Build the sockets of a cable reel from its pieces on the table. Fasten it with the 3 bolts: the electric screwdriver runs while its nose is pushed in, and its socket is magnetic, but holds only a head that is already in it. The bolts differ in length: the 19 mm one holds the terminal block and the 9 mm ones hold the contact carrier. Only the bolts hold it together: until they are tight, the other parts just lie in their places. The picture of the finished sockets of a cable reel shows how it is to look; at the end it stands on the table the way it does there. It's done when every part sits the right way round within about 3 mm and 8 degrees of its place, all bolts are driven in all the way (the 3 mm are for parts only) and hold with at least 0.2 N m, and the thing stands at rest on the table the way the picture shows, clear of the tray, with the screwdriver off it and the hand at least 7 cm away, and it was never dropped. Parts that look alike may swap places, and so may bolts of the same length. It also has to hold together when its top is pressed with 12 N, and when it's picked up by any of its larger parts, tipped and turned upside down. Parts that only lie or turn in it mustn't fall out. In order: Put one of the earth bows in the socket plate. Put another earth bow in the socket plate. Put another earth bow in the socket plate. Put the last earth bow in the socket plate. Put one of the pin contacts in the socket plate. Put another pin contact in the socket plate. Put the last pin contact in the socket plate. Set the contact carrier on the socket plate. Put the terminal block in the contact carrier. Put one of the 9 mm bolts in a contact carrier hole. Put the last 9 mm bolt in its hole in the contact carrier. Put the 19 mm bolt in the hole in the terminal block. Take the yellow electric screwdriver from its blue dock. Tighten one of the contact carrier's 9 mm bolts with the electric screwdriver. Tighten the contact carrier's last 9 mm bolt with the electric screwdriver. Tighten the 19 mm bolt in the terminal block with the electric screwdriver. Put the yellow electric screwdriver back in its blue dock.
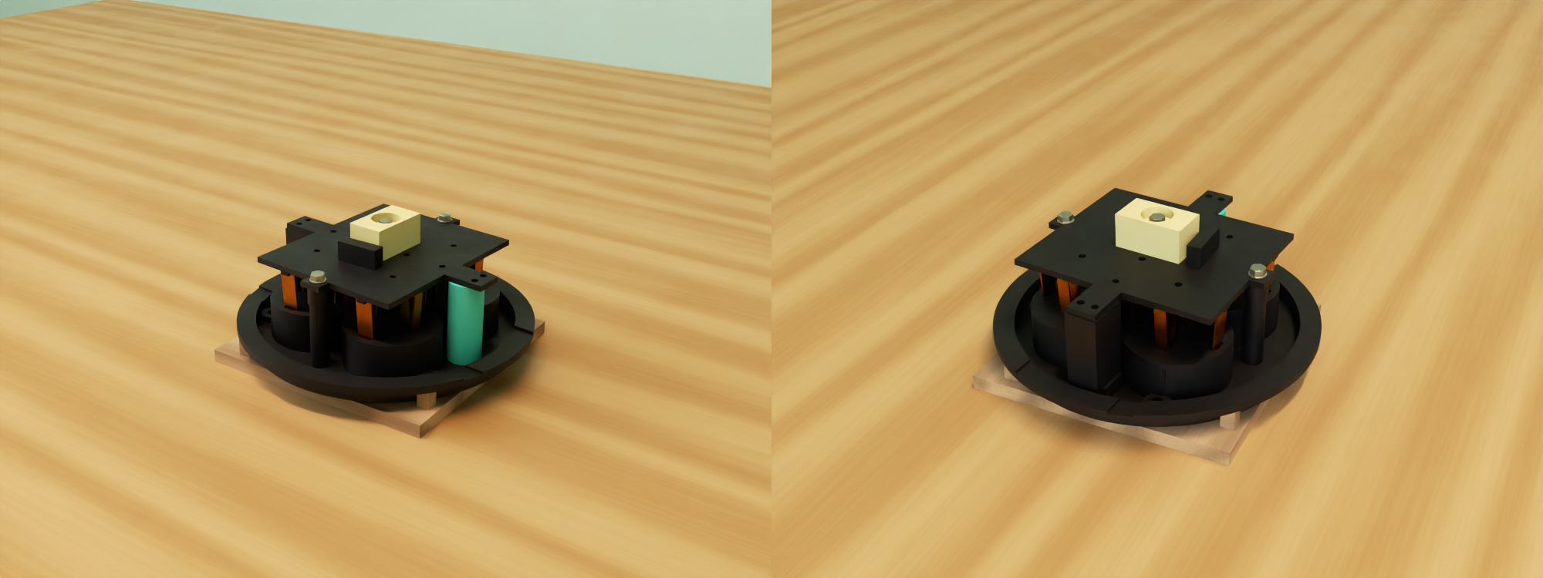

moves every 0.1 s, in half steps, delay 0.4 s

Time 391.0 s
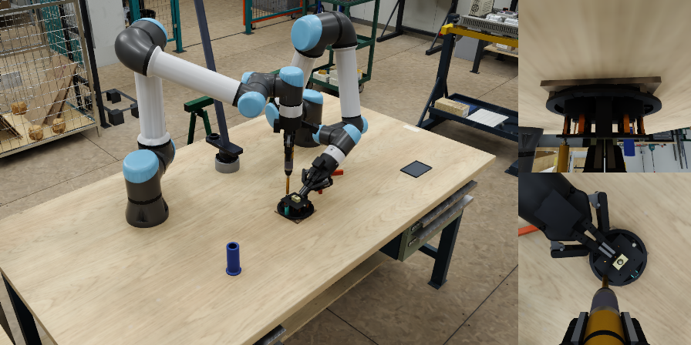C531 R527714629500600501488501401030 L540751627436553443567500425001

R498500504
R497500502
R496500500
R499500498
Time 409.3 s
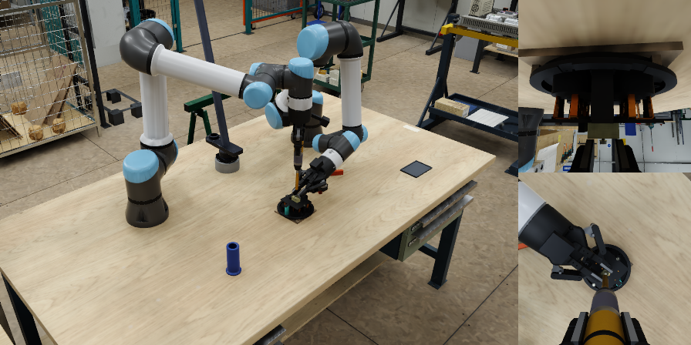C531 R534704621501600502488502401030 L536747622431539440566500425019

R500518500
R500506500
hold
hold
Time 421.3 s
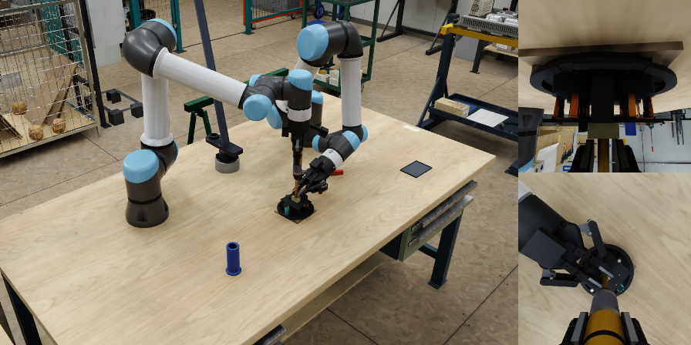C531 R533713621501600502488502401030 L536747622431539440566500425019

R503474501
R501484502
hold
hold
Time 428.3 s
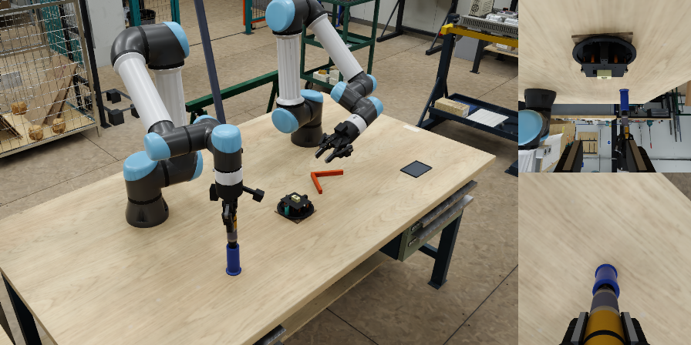C531 R481724545501600501488501401030 L558722642431540440566501425040

R499506503
R500498500500500500500
R498498501
hold
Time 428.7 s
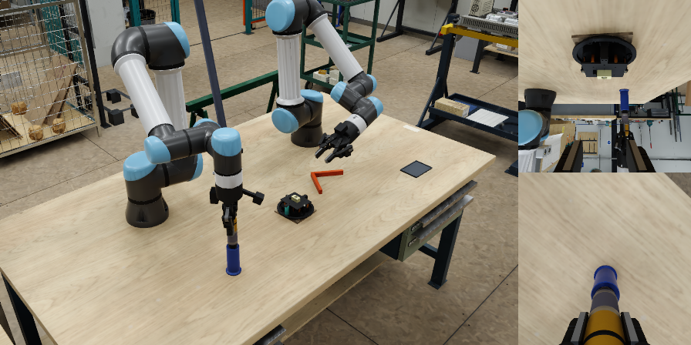C531 R481726544502600501488501401030 L558722642431540440566501425040

hold
hold
hold
R500498500501500502528
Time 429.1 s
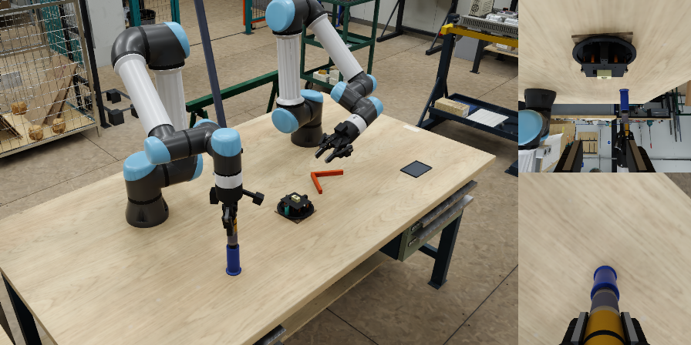C531 R481726544502600500488501401030 L558722642431540440566501425040

R499500503
hold
R500500500501500502500
hold
hold
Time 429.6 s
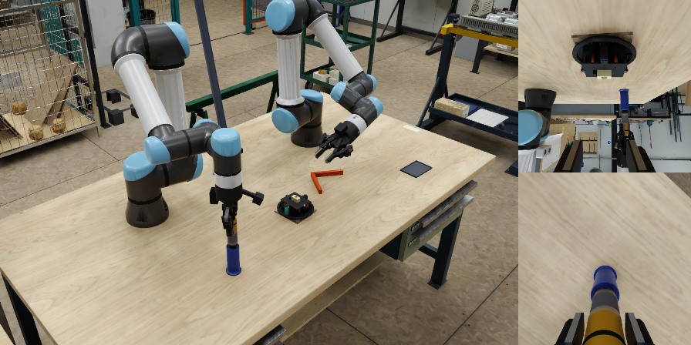C531 R481726544502600500488501401053 L558722642431540440566501425040

hold
R498492501
R498476501
R500452500
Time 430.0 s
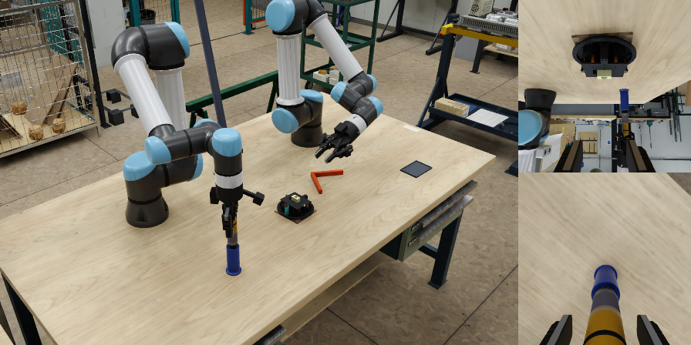C531 R481726545501600501488501401058 L558722642431540440566501425040

R500428500
R498420501
R499426503
R501448502
R500466500
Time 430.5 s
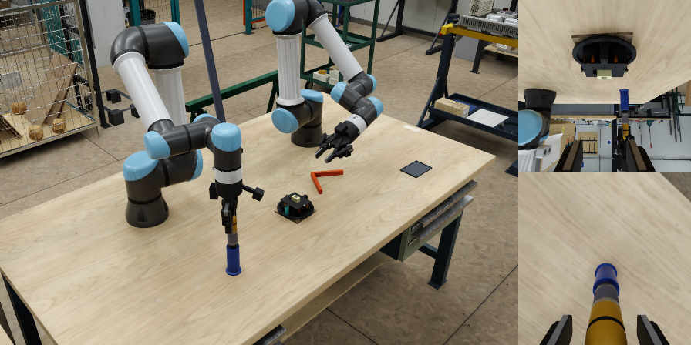C531 R481721545501600501488501401058 L558722642431540440566501425040

R499484498
hold
R502500499
hold
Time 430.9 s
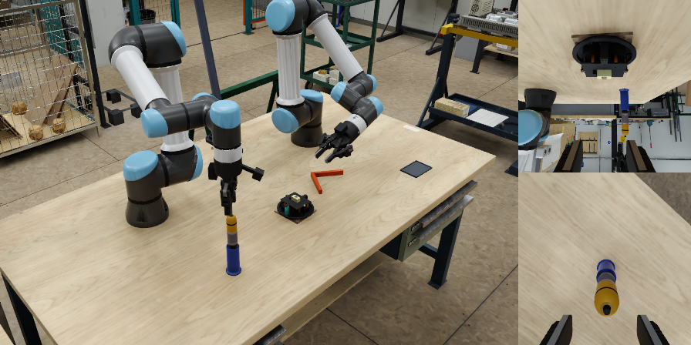C531 R481706545501600500488501401058 L558722642431540440566501425040

R500500500
hold
hold
hold
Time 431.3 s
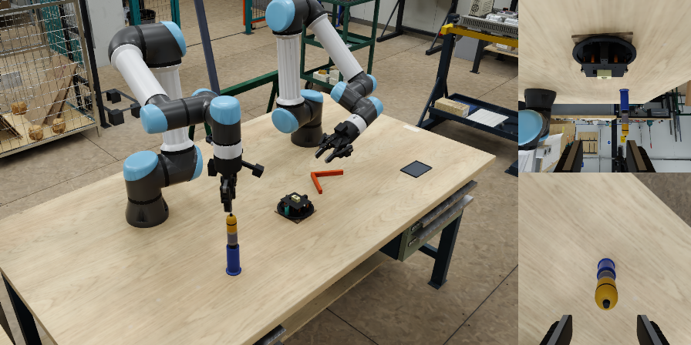C531 R481704545501600501488501401058 L558722642431540440566501425040

hold
hold
hold
hold
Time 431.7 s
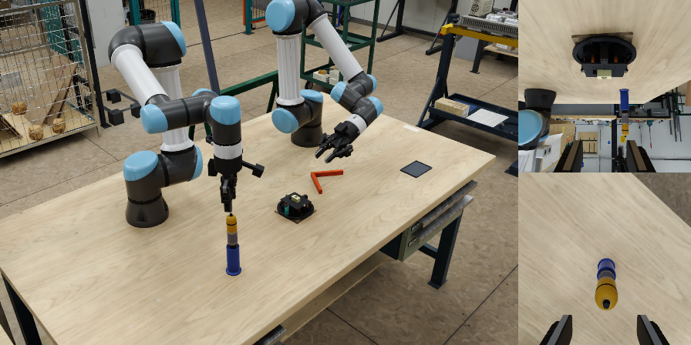C531 R481704545501600501488501401058 L558722642431540440566501425040

hold
hold
hold
hold
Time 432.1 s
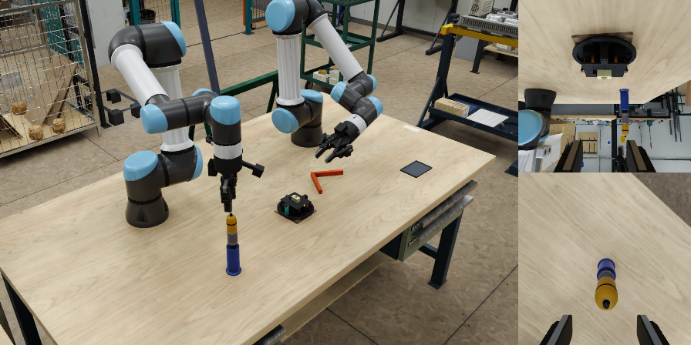C531 R481704545501600501488501401058 L558722642431540440566501425040

done
